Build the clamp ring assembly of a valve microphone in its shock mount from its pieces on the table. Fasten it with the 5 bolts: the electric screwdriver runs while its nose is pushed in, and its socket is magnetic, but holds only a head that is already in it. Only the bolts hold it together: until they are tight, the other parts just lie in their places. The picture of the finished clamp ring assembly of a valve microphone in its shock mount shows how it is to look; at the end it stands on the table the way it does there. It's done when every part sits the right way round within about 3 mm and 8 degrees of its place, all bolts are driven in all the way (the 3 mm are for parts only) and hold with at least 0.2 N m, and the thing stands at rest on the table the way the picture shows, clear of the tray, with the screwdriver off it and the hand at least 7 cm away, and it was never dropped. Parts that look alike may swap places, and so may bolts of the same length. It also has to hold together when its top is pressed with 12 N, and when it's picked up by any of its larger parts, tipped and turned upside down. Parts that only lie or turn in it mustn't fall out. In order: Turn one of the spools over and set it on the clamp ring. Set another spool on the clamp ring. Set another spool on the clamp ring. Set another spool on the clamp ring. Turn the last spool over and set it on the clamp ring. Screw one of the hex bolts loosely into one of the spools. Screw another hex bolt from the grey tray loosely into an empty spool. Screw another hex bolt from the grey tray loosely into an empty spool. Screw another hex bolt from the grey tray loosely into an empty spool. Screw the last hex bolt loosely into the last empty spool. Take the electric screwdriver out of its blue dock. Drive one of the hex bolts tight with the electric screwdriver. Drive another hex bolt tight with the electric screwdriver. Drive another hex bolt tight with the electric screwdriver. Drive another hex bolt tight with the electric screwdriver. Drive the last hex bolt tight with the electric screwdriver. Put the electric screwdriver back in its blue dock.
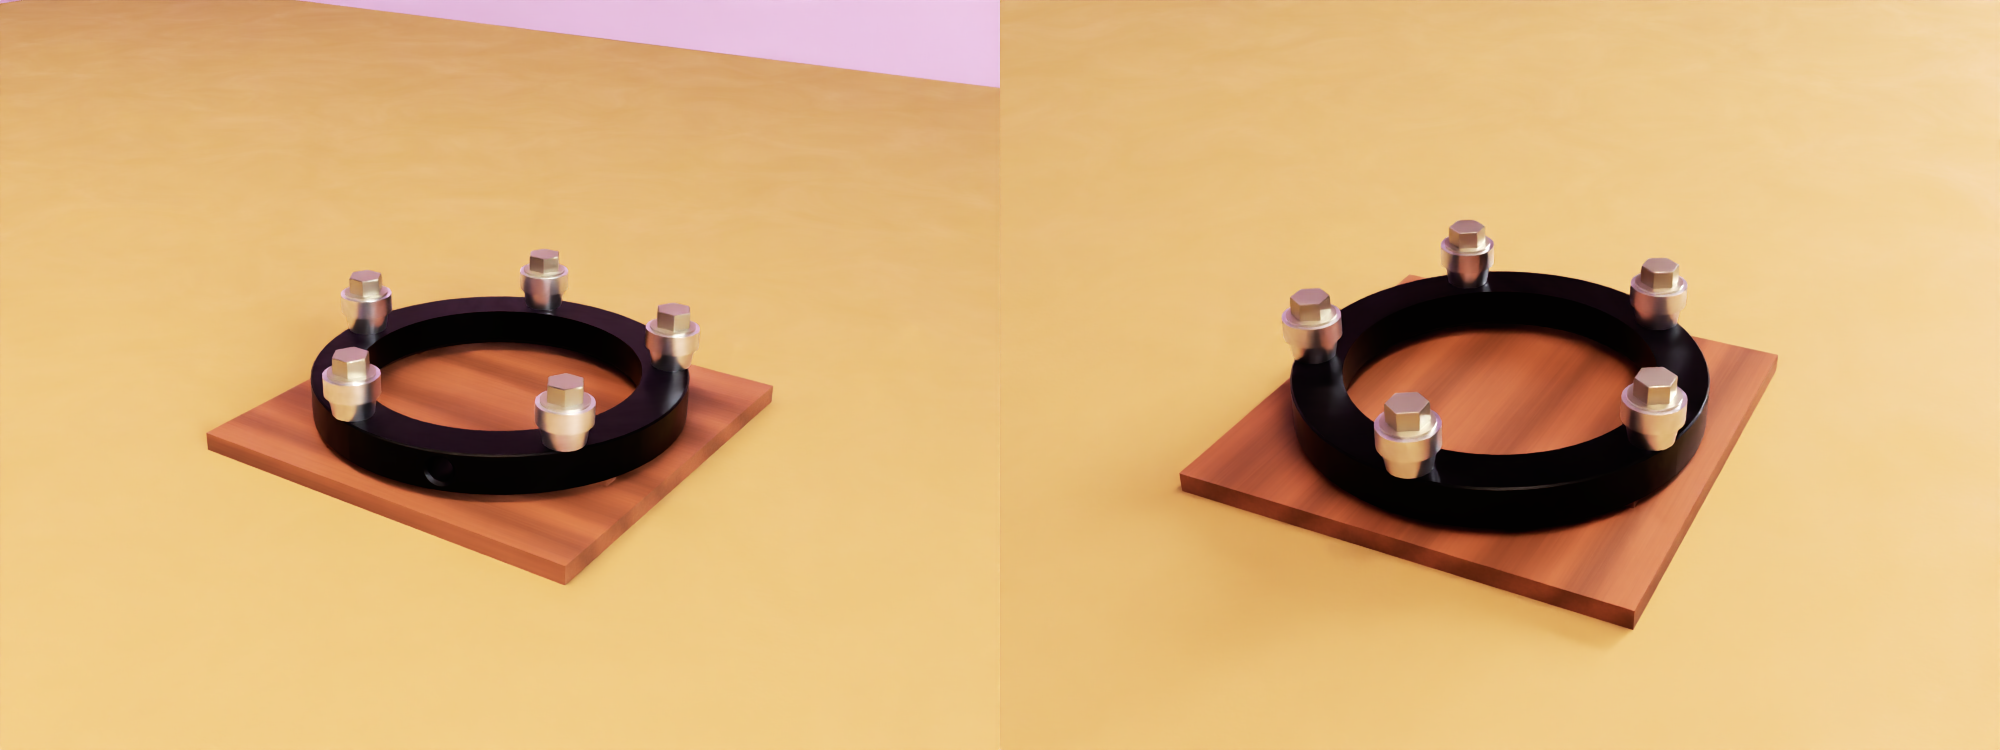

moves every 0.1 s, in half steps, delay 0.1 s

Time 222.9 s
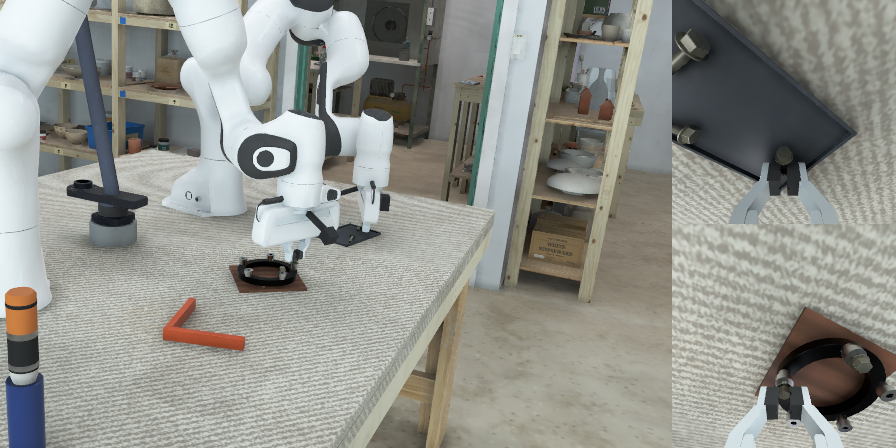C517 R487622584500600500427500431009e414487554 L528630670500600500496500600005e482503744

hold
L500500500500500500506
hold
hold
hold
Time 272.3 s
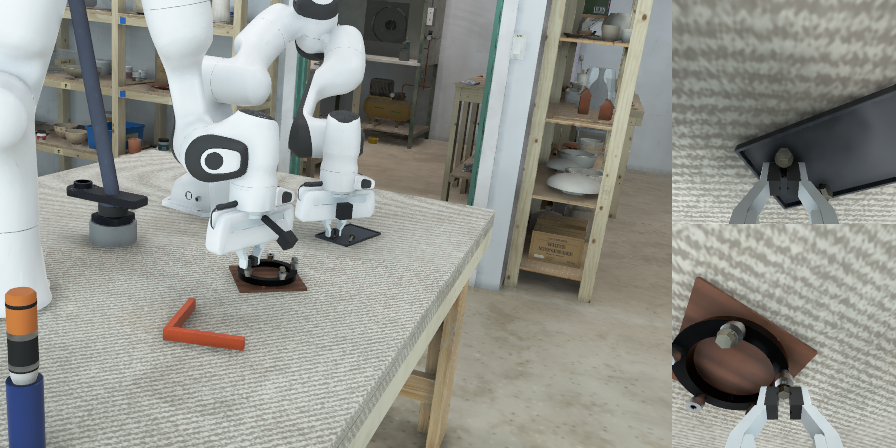C517 R466622569500600500437500422009e406479545 L508631655500600500587500548005e486511746

hold
hold
hold
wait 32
R497504501500500500511 L500496500
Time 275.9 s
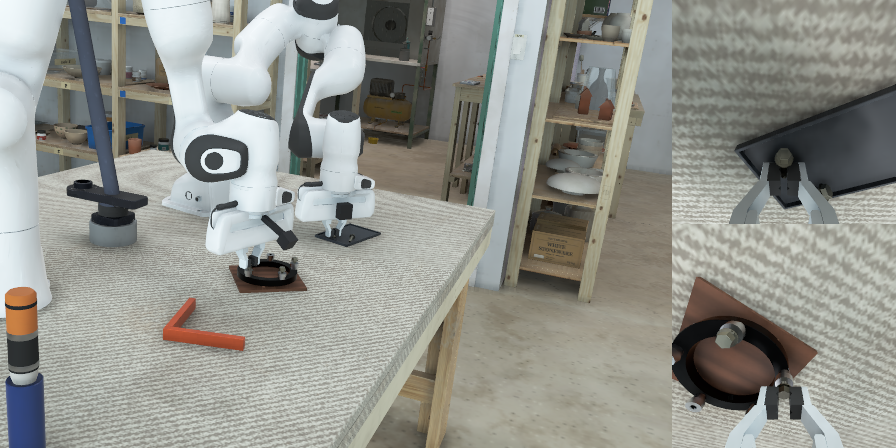C517 R466622569500600500437500422009e406479545 L508631655500600500587500548005e486511746

L500482500
R500500500 L501464498
R502484501 L501448494497494501500
R504466500502496501500 L501438485495484502500e465474513
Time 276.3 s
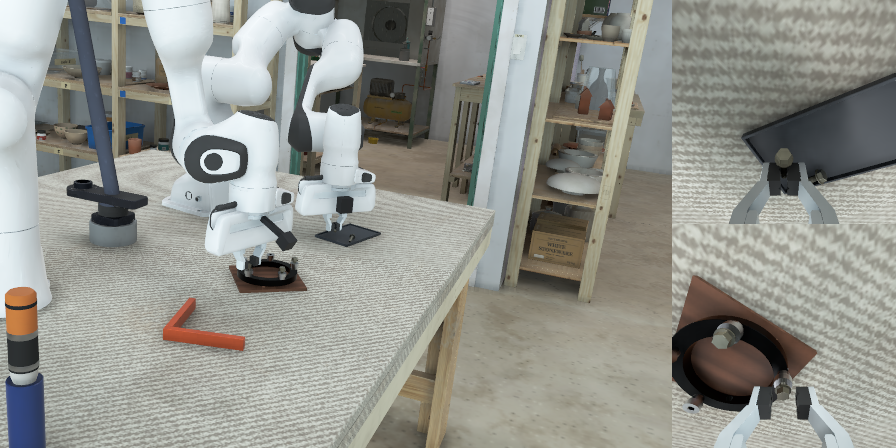C517 R466622569500600500437500422020e406479545 L508625654500600500587500549005e484508747

R514454504505482498500 L501436465490464507500
R526450506511468494500 L501438445486444511500
R538458509516452490504 L504444435483434512500
R547468509518440486500 L503450433482432514500
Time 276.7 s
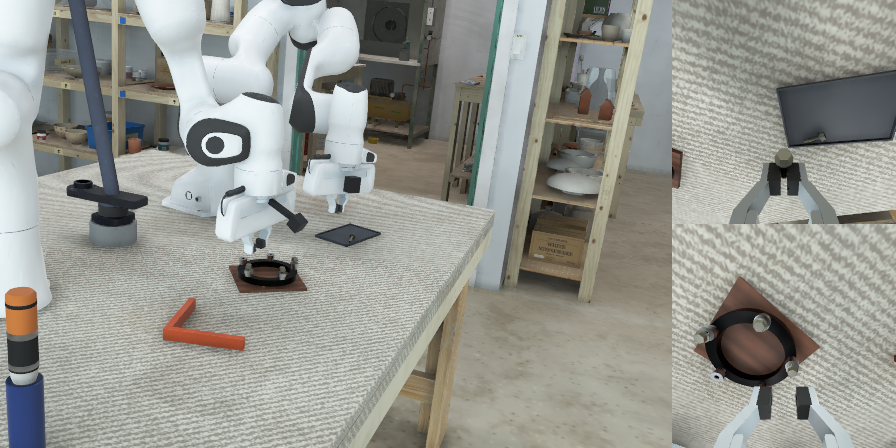C517 R470612570503600506451507413020e400475542 L508612646496600491568509573005e479504748

R549474510519436483500e513502468 L502454430483432518500
R548474511518436480500 L502456430484432521500
R550472510517436477500 L503462428484434524500
R552474511517434473500 L502470426485432526500e533512478
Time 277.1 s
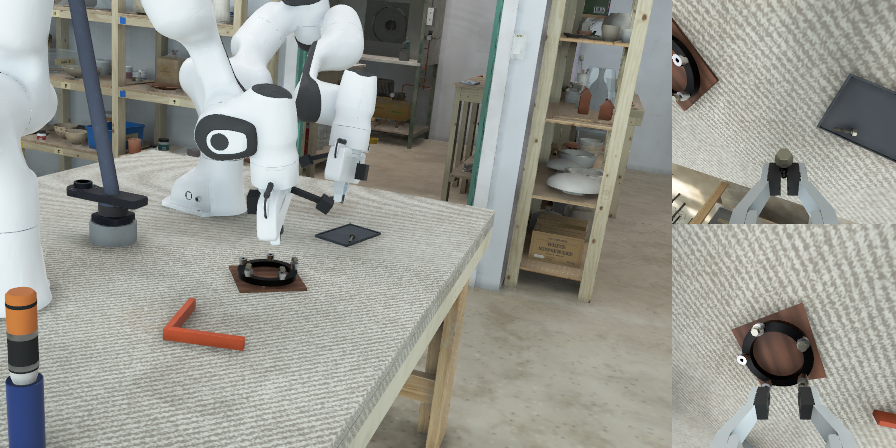C517 R480606572509597522498523403024e402475536 L509602631491597476521525595005e482504746

R553474509516436470500 L502478421488432530500
R553472514515436467500 L502484421489434532500
R553472514514438465500 L502494421488434534500
R552474511513440462504 L502504419489434537500
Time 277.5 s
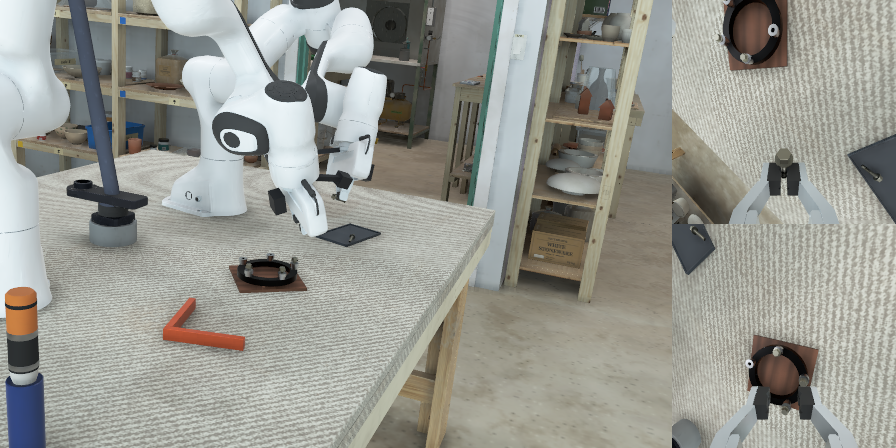C517 R491601575515591540549528417024e406477528 L509598615484591462466531589005e489506739

R552476511511442459500 L501512417490436540500
R551476513511442457500e533536420 L503518418491438542500
R550482517511448459500 L502522421494442541500
R548490516510458460500 L501522428495448540500
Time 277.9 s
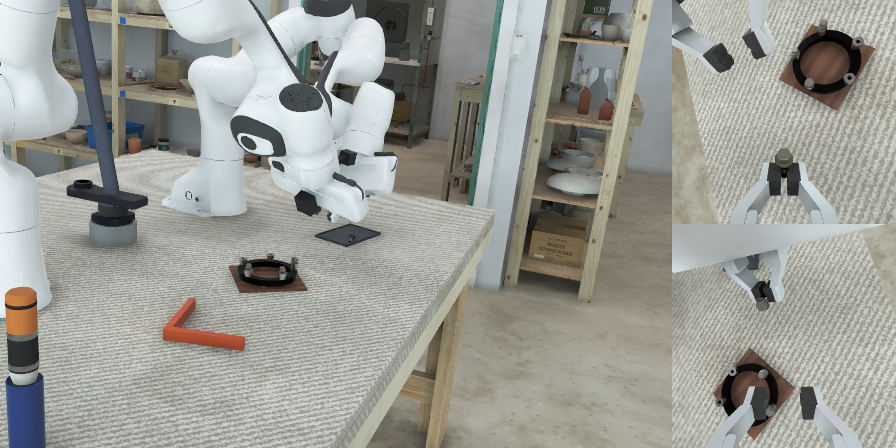C517 R502595577521581554585513449028e412482515 L510601598478583448422517560005e499510726

R531506523506474474500 L502516444496460531500
R517518519 L502512463496474522500
R506516516501498498503 L502506481498486510500
hold
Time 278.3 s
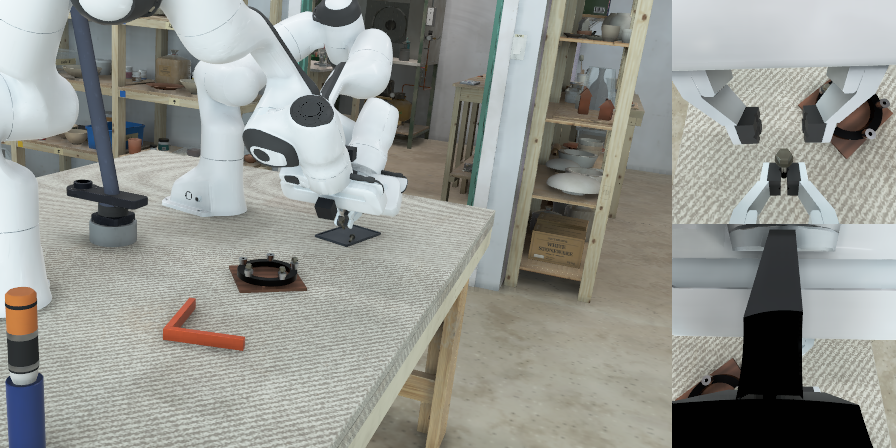C517 R508597581524576560593500463028e419491507 L510604587476576440407500537005e505515716

hold
R499502502500502500495 L499502502
hold
L500500500
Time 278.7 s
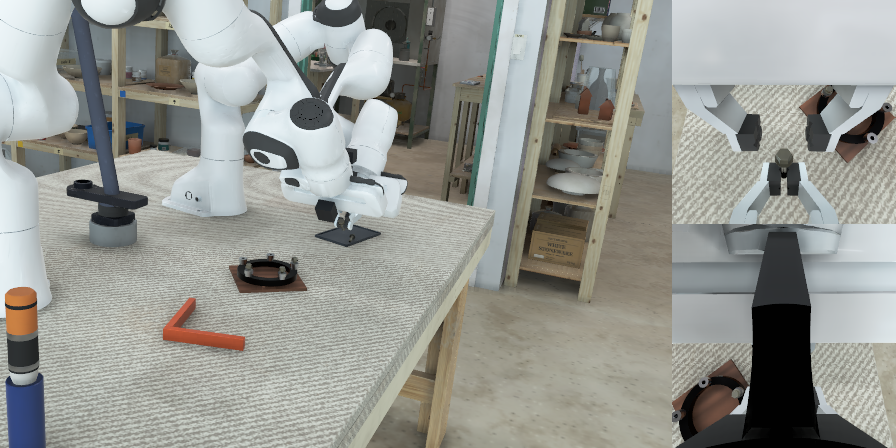C517 R508597582524576560593500463031e420492506 L510604587477576440407500536005e505515715

R500500500500500500506
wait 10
R500500500500500500494
R502506505
R504512511
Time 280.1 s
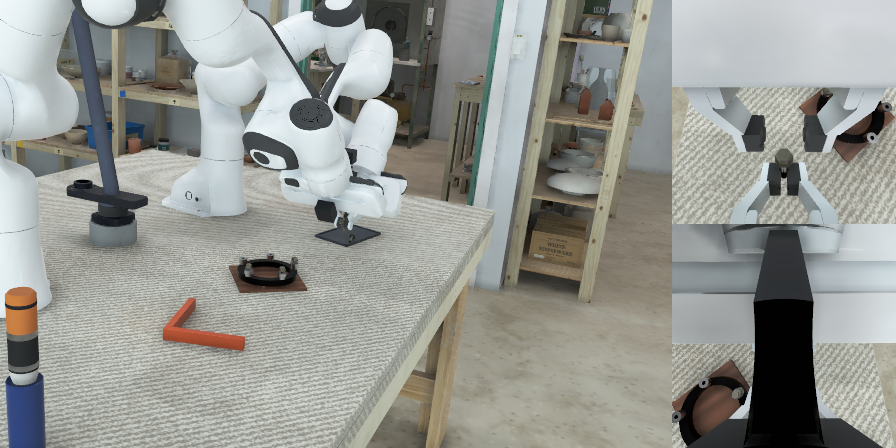C517 R508597582524576560593500463026e420492506 L510604587477577440407500536005e505515715

R504514511
R504510506500500500500
R502506505
R500504504
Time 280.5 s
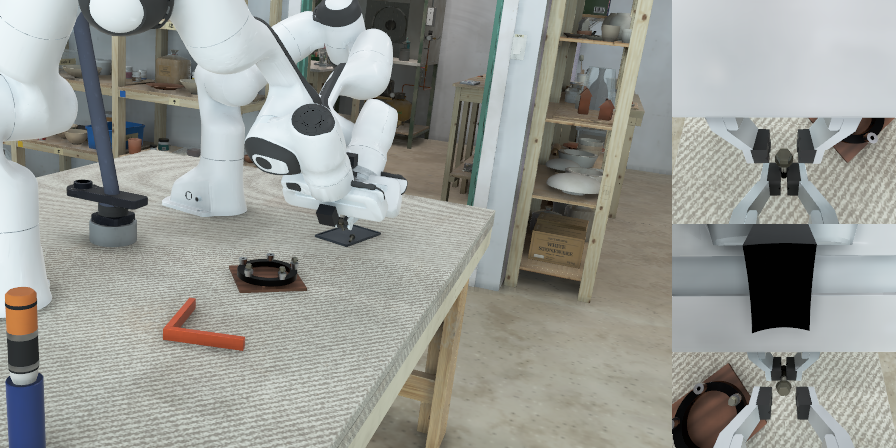C517 R509600584524576561593500463020e422494507 L510604586477577440407500536005e505515715

hold
hold
R500500500500500500488
hold
hold
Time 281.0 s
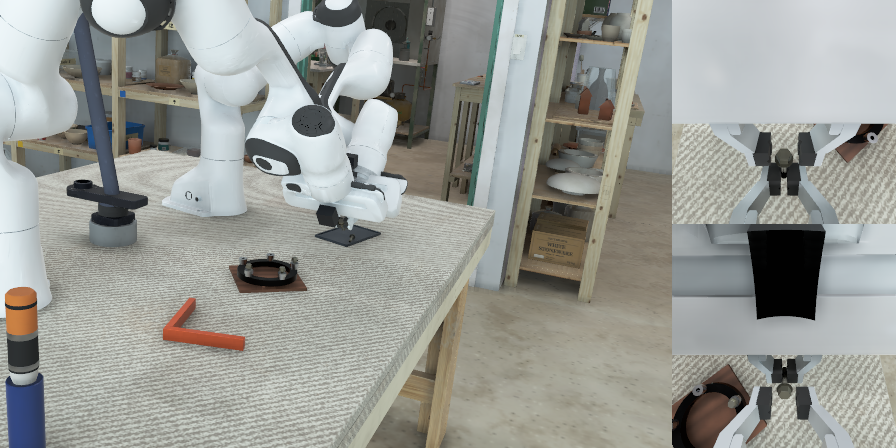C517 R509600584524576561593500463020e423494507 L510604587477577440407500536005e505515715

hold
hold
hold
R500500500500500500497
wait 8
R500500500500500500495 L500500500500500500519
hold
hold
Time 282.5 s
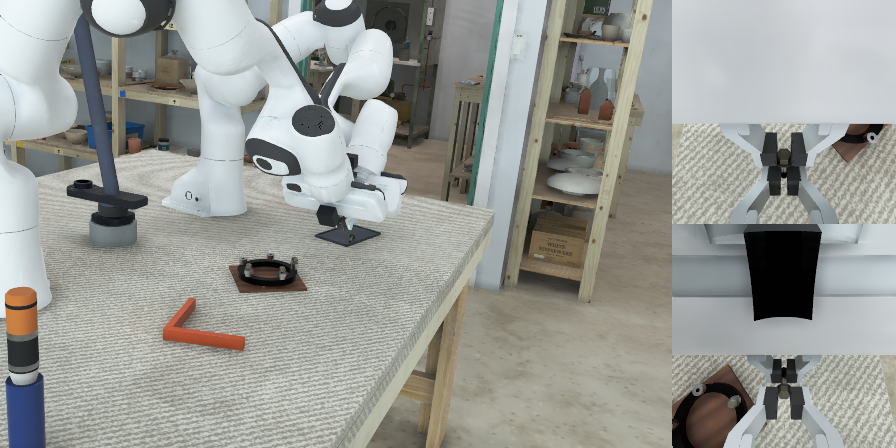C517 R509600584524576561593500463011e423494507 L510604587477577440407500536005e505515715

hold
hold
R499502497496500503500 L502492505
R496502494491500505500 L506482516
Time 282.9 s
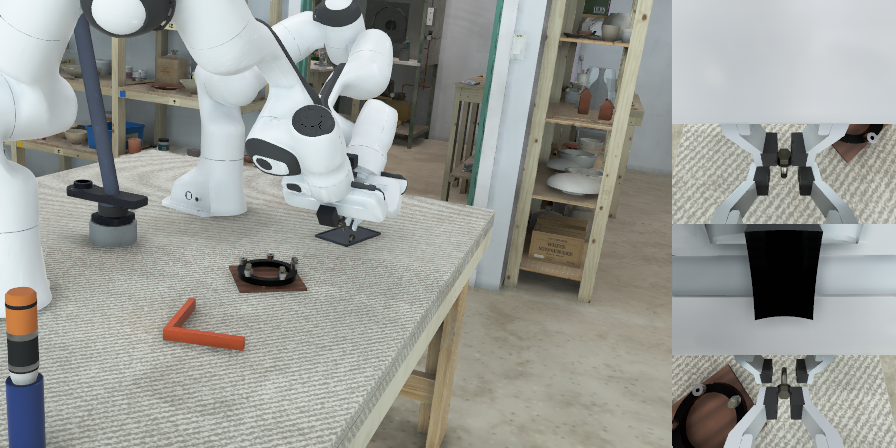C517 R509600584524576560593500463010e423494507 L510604587477577440407500536024e505515715

R494502489484500506500 L510470525505500498500
R492504483476500509500 L512462530515500496500
R492506479471500511500 L512460530521500492500
R492504479468500512500 L512466530527500490500
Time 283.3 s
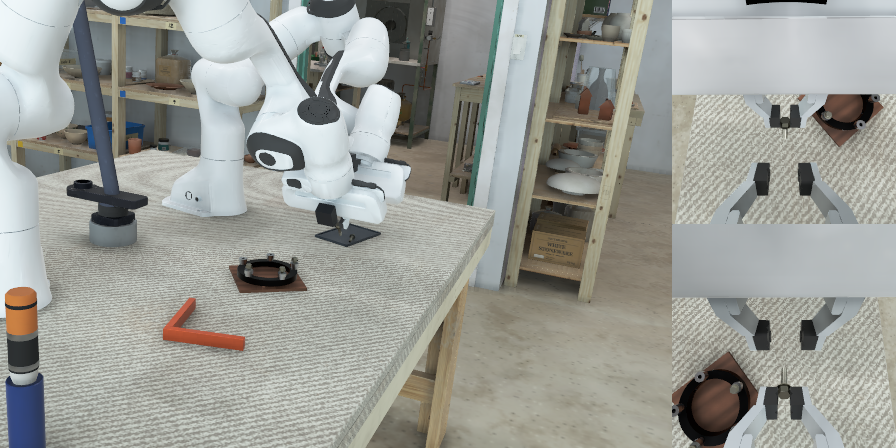C517 R508602581519584550593501463010e420489516 L512597592479581445407500536024e501510720

R491502476466500511500 L508474526525500490500
R491502476468500512500 L508480517517500492500
R493504481473500510500 L504490511511500496500
R495504487481500507500 L501496503
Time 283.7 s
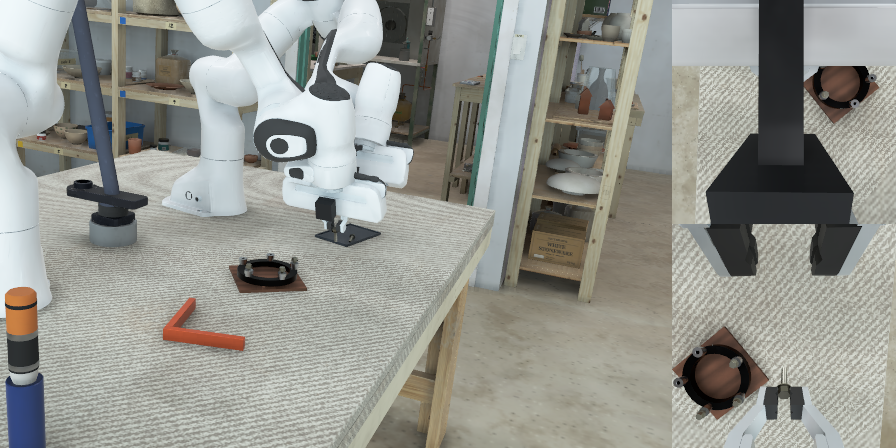C517 R506602576511595530593501463010e416484529 L514592596484589458407500536024e494499719

R497500492489500504500
R500500496495500502500
hold
hold
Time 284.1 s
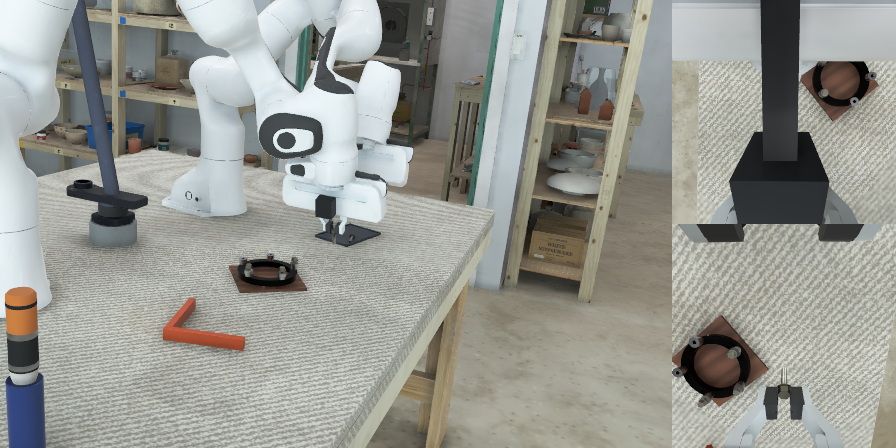C517 R506603575509597524593500463010e415483532 L514592597484590459407500536024e493498718

hold
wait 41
R497500501500498500500 L501500503500498500500
R490500502497486496500 L502496510504488506500e494496508
R482500505494468493500 L501492521508474511500
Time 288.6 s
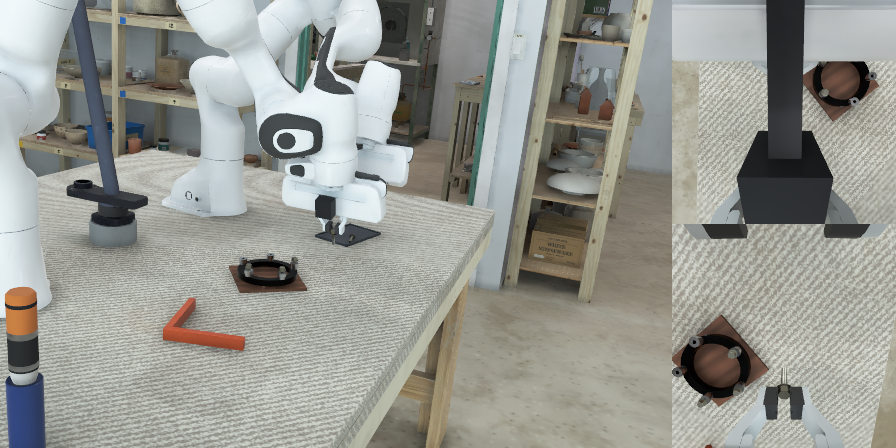C517 R505603575509597524594500465010e415483532 L514592597484590459406499535024e493498718

R471500506492448489500 L502486534514454518500
R461500508488432488500 L501482545518440522500
R456500510486422487500 L505482551522430524500
R453502511485418489500 L506482554522426524500
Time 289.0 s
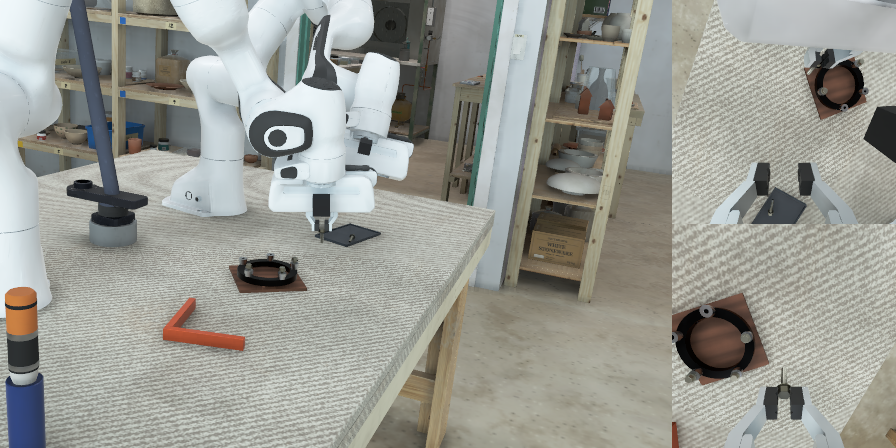C517 R499603577508598520599490507010e413481531 L515589605486592463401484498024e486491720

R452502508487418490500 L506484554520426523500
R454500509487418490500 L506490554521424521500
R454502509489416490500 L505498551520424518500
R453502511488416492500 L503506550520424518500
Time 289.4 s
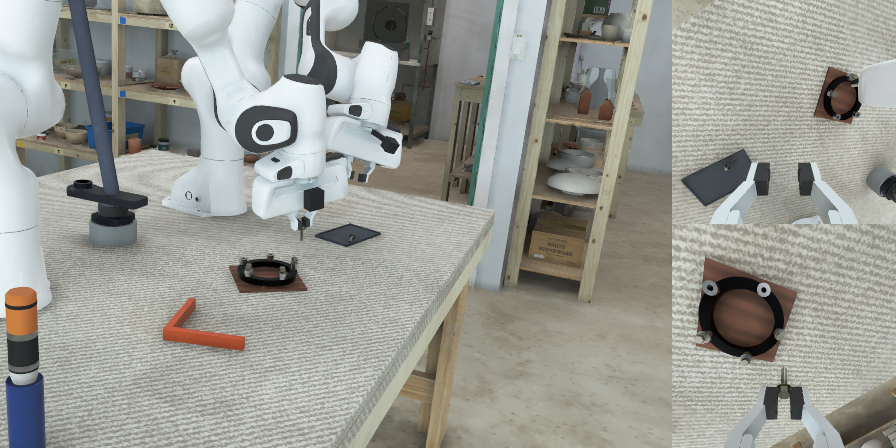C517 R489603579506599514575486564010e408479531 L516586616489595471422474443024e473481719

R454502509489416495500 L504512548518424517500
R454500509489416495500 L503516546519424516500
R454500509489416495500 L504522544518424513500
R451502510490418498500 L504528544516422512503
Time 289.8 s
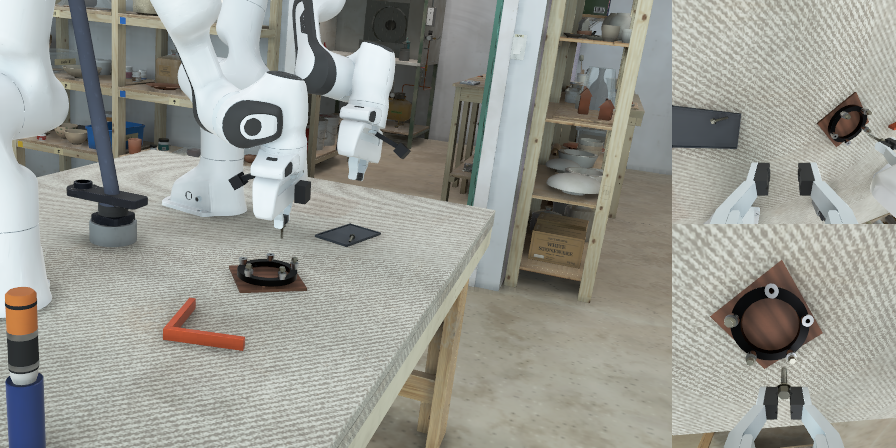C517 R479603581504600509521490597010e404476530 L517589626492597478470477407024e462474714

R453504511490418498500 L505534542515422509500
R453506511492416498500e480492510 L503538541516422508496
R454508509491416500500 L502540538516422508500
R456510508491422500500 L503542537514424507500
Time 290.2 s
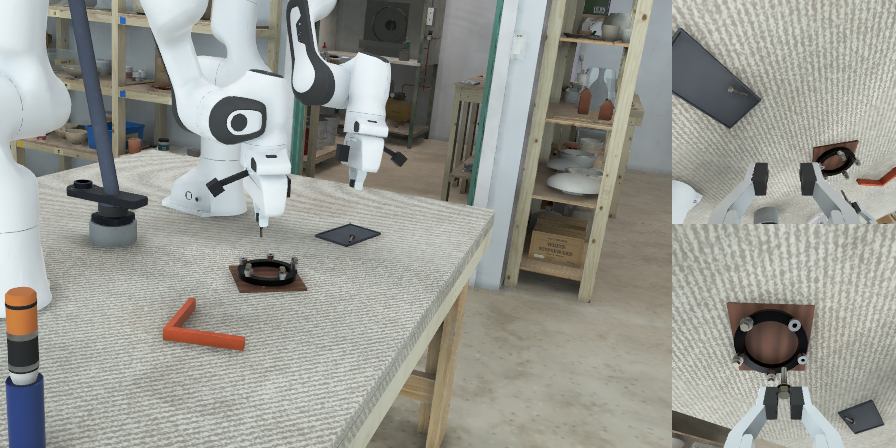C517 R469604583502600504460497592010e400474532 L517596635495599486529488405025e456471704

R469516505495444502500 L503536530512438503500
R480520504496464503500 L502526523509452500500
R486524502497476501500 L503524521507458499500
R488526501498482499500 L504530524509452500500
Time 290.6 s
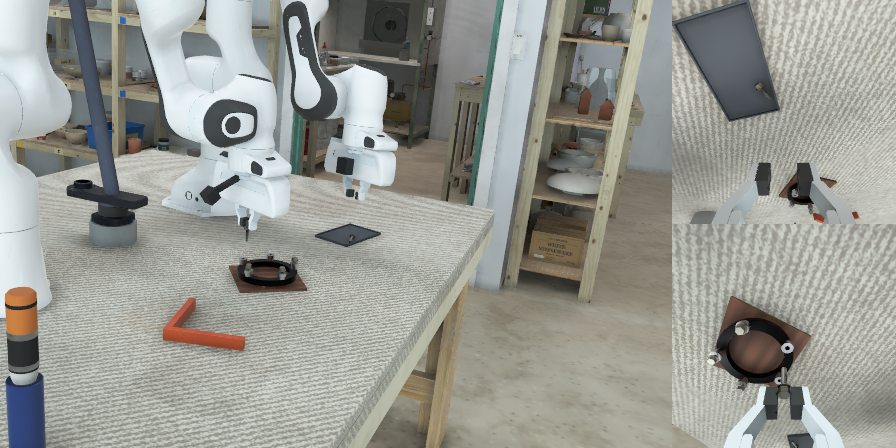C517 R462608584500600500428500570010e400474532 L518603641497600492568496427022e451470688

R495530502500490500500 L503544532511436501500
R500528500 L502554534509430500500
R500516500 L502562529509440500500
L502558519507460499500
